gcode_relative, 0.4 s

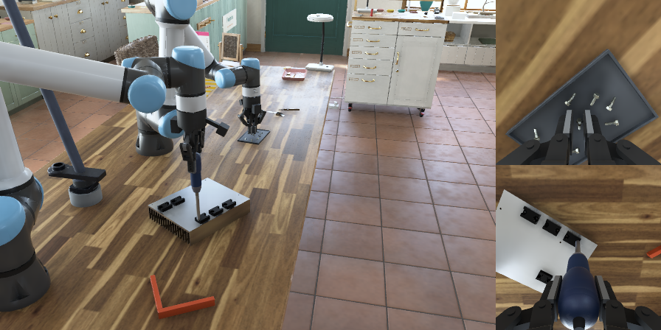R 424 -109 243, 0 -2 -100, 0 -100 2, 34. L 418 639 33, 4 -3 -100, 76 65 1, 11. Camera 802 -1122 781, -20 87 -46, 97 22 0

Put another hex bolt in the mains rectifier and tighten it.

T1 G91 G1 X-1.6 Y0.9 Z-3.0 A0.0 B0.0 C0.0 S24.3
T2 G91 G1 X0.3 Y1.5 Z-4.5
